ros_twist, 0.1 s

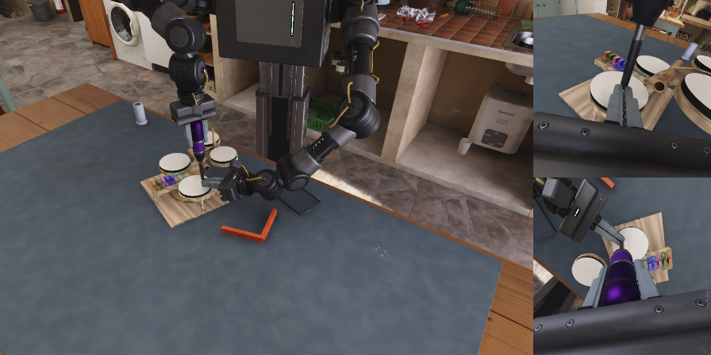R 496 -109 253, 0 0 -100, 74 -68 0, 35. L 498 -96 100, -8 -97 -23, -100 8 0, 2. Camera 1305 314 823, -76 -20 -62, -26 96 0

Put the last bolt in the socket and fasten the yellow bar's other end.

right_twist: {linear: {x: -0.006, y: -0.007, z: -0.001}, angular: {x: 0.03, y: 0.01, z: 0.04}}
right_gripper: {position: 0.025}
left_twist: {linear: {x: 0.000, y: 0.000, z: 0.000}, angular: {x: 0.00, y: 0.00, z: 0.00}}
left_gripper: {position: 0.000}
